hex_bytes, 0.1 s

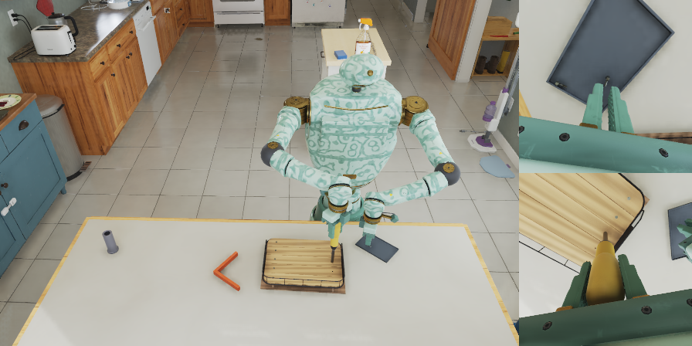R 236 1104 1087, 0 100 0, 75 0 66, 34. L 398 1269 1194, 0 100 -1, -36 0 -93, 9. Base. Camera 1305, -2 60 80, 100 4 0

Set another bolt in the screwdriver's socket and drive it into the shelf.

800800800800800800FF5800800800800800800E9A800800800
